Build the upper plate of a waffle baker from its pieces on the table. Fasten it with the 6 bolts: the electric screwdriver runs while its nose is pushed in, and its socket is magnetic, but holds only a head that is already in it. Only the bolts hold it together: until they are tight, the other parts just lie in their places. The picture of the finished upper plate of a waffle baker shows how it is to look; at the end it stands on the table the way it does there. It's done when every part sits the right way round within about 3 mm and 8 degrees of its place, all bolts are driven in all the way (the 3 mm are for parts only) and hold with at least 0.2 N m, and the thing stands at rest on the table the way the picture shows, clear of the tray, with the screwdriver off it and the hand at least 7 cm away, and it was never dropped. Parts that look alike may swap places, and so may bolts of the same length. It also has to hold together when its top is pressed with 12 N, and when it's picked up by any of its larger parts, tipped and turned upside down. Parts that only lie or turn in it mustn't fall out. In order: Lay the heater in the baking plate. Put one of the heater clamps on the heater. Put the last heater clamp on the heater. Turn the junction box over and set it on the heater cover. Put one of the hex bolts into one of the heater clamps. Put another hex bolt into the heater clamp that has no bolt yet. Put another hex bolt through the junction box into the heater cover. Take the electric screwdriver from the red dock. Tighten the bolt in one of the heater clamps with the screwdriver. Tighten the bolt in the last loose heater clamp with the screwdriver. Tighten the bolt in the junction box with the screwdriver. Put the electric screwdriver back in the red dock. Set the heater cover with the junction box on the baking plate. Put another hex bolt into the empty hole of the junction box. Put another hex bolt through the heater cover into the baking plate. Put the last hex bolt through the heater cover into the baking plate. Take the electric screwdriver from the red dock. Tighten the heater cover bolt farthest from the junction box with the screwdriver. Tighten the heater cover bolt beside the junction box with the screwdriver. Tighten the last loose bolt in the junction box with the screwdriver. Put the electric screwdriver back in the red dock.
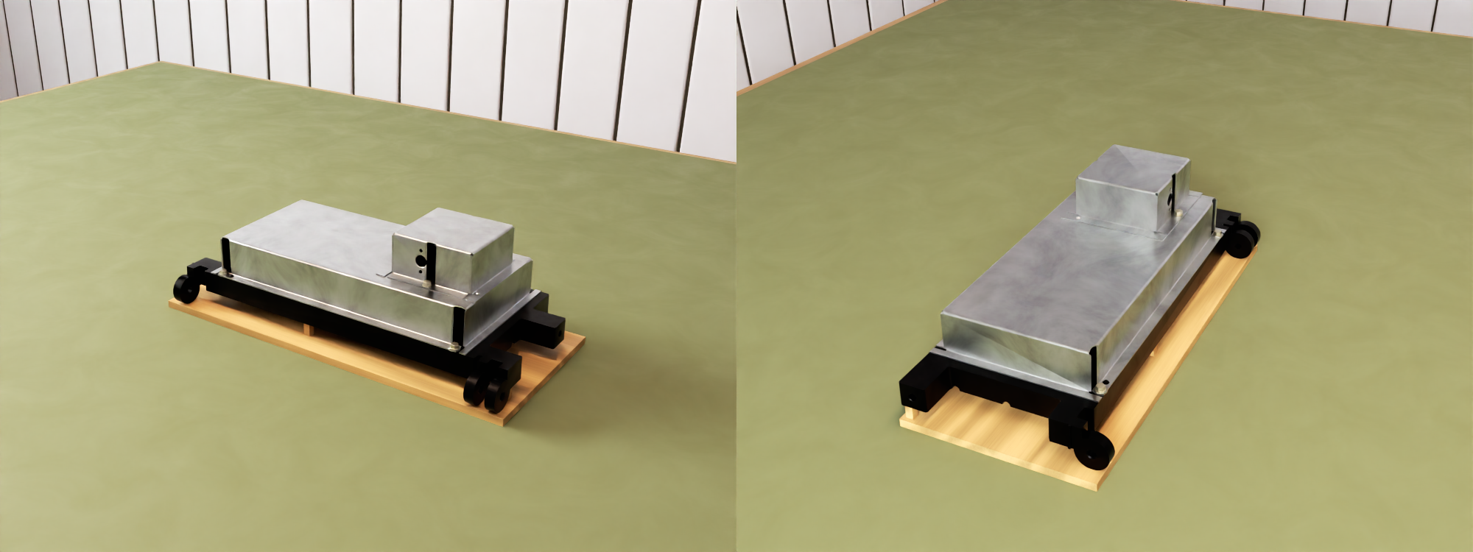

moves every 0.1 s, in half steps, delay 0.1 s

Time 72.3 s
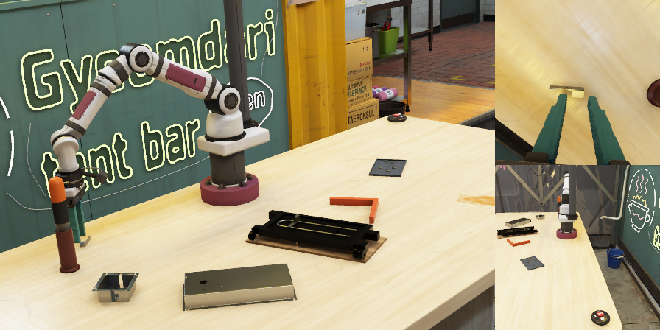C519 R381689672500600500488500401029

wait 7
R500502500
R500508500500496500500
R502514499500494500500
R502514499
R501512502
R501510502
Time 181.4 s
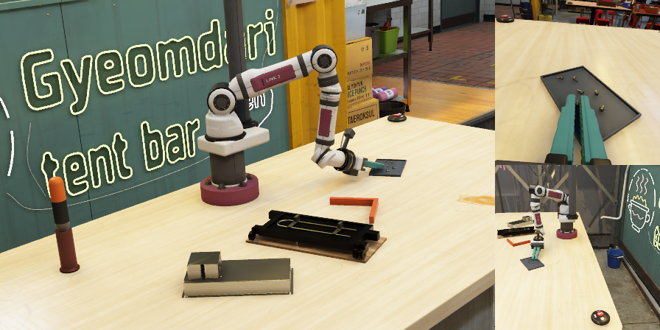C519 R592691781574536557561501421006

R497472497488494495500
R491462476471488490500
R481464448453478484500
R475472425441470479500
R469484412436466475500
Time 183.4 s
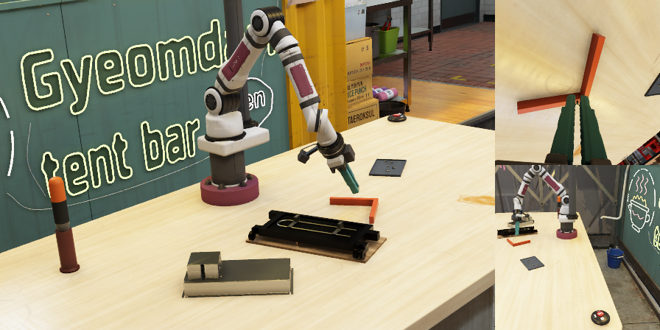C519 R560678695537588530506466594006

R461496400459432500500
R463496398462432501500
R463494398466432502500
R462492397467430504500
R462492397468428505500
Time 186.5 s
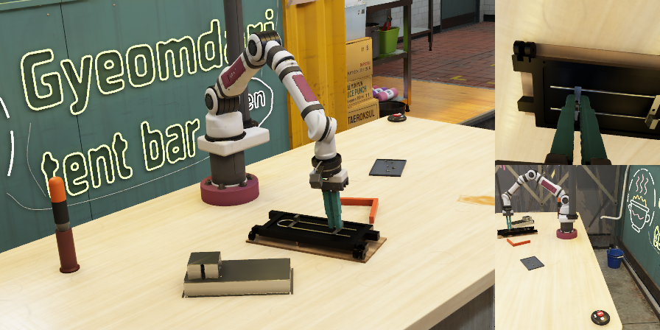C519 R541682649510599508414504551006

R502506499
R502506499
R500506500
hold
R500504500
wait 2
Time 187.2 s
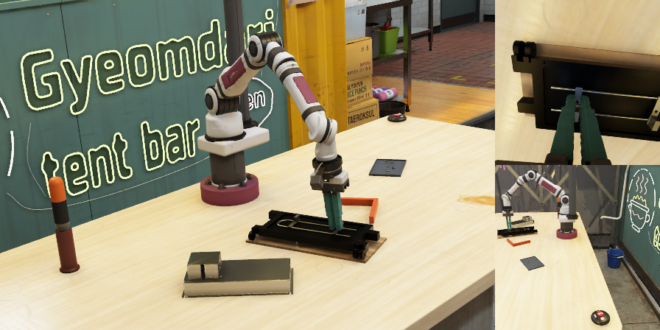C519 R542683649510599508414504551006

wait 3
R500502500
R501500502501500502500
R501498504
R501498504499500498500
R501500502499500496500
R500502500497500497500
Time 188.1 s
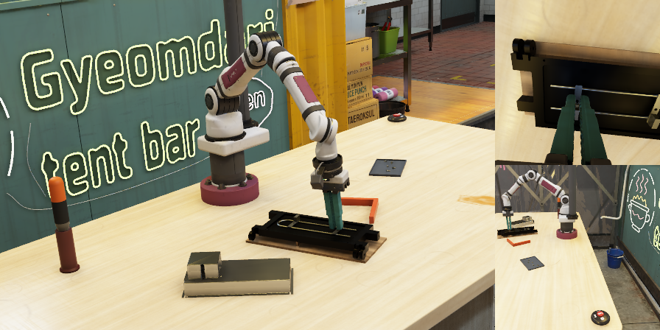C519 R542683649510599508414505551006

R501502502500500497500
R501502502504500499500
R498502501504500502500
R497502500499500506500
hold
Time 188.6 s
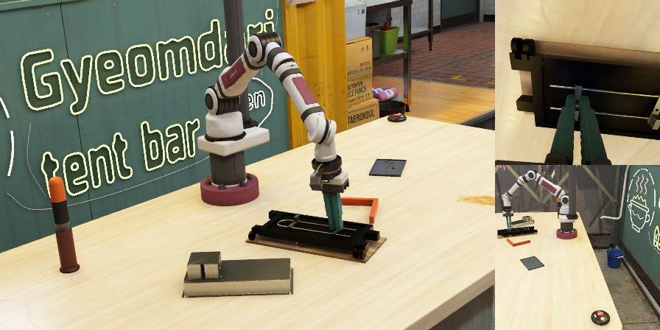C519 R542683650510599509414504551006

R502502499497500500500
hold
R500500500500500497500
hold
hold
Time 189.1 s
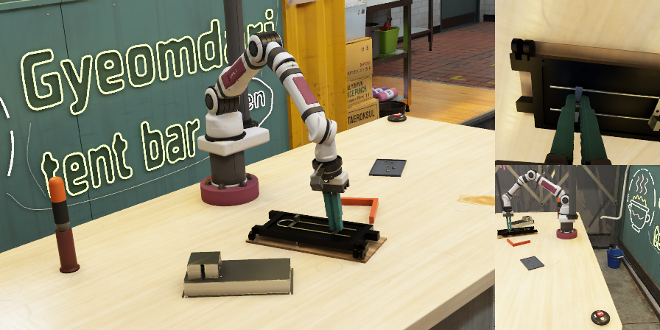C519 R542683649511599509414505551006

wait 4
R500500500498500501500
R500502500496500501500
R498504501
hold
R500504500
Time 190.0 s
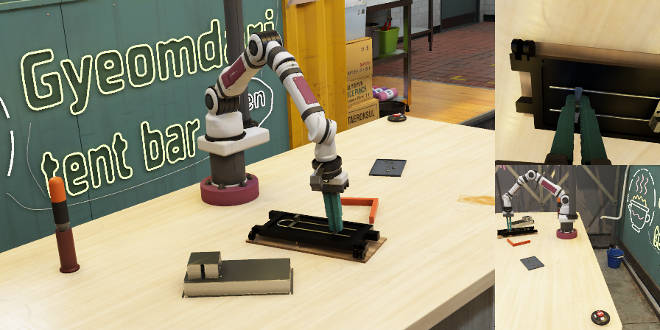C519 R542684650510599507414505551006

hold
R500504500
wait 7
R498500501
R498498501
R500498500501500502500
R500498500503500500500
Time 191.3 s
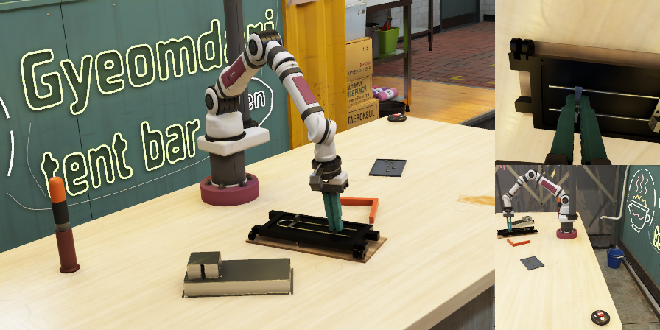C519 R542684650510599507414505551006

R501500502
R501504502
hold
R500504500
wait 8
R500502500
R500498500
R500498500500500503500
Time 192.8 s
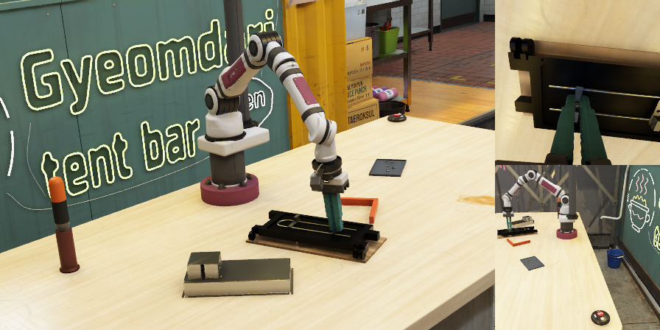C519 R542684650510599508414505551006

R500500500498500504500
R499502498
R497504500
R500504500
R500506500
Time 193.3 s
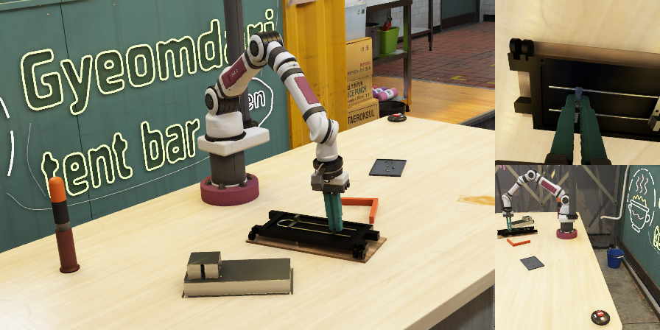C519 R542684650509599507414504551006

hold
R498506501
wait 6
R498502501
R500498500
R500498500502500499500
hold
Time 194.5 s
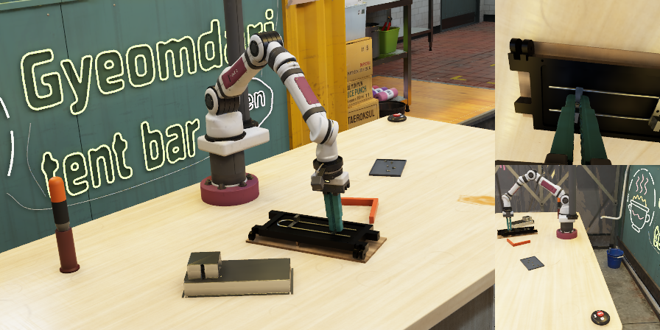C519 R542684650509599508414504551006

R500500500502500499500
R502502499
R500504500
R500504500
hold
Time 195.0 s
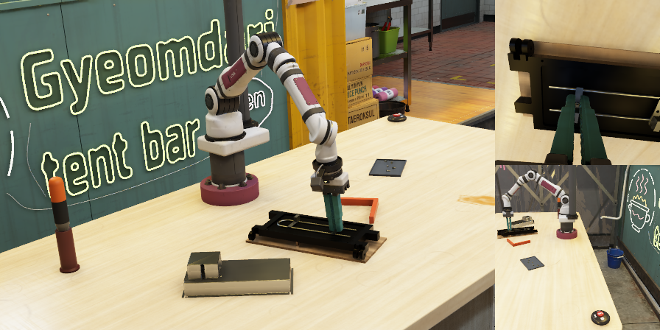C519 R542684650510599509414504551006

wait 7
R500500500
R501498502
hold
R498500501498500501500
hold
R500502500
R500504500
R500506500
hold
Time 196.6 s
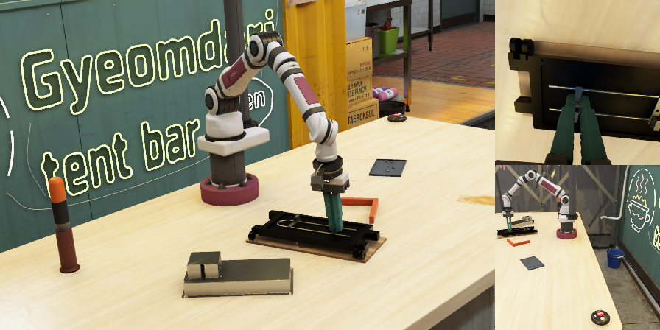C519 R542684650509599508414504551006

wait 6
R500504500
R499500498
hold
R502498499502500499500
R503500500
hold
R500504500
R500504500
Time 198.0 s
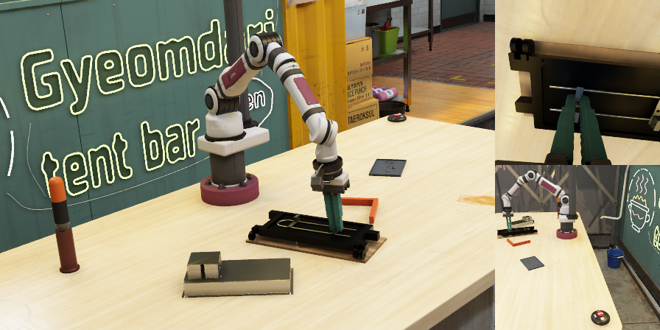C519 R542684650510599509414504551006

R500506500
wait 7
R500504500
R500500500
R500498500
R500498500498500501500
R500500503497500503500
R500502503
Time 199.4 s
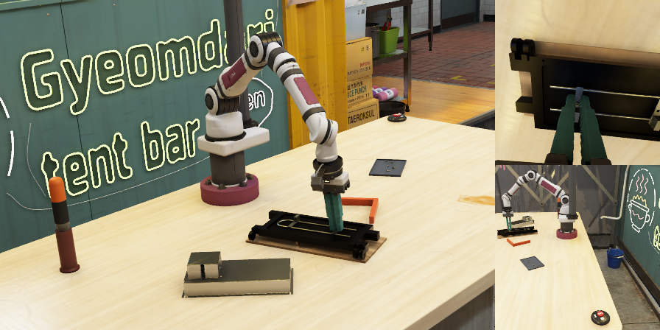C519 R542684650509599508414504551006

R498504501
hold
R500504500
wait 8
R500500500
R500498500
R500498500502500496500
R500500497
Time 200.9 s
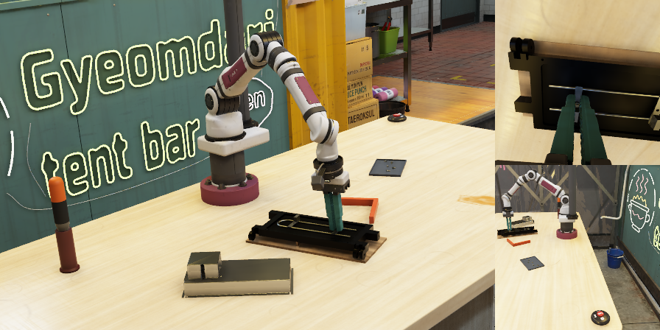C519 R542684650509599508414504551006

hold
R500502500502500499500
R500504500
R500504500
hold
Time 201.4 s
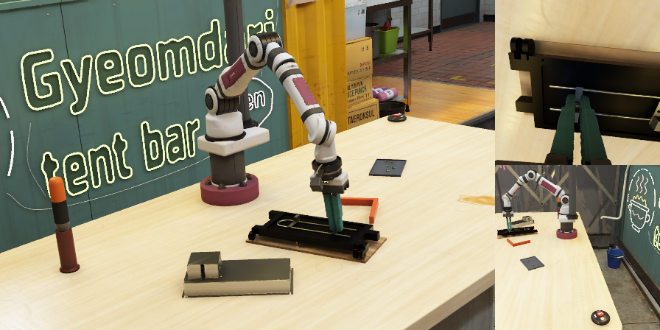C519 R542684650511599509414505551006

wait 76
R498502501
R498498501
R497496500
hold
hold
R500504500499500498500
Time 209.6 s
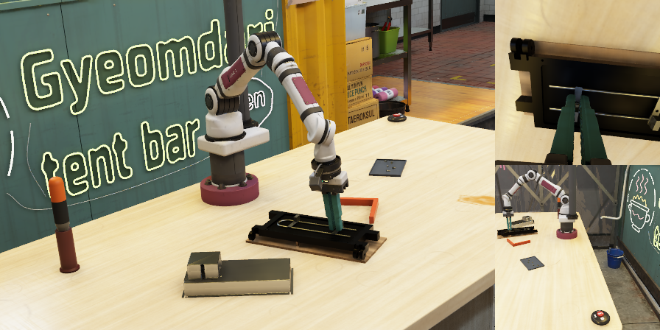C519 R542683650511599509414505551006

R500506500
R500504500
R500504500
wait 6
R498504501500500500507
hold
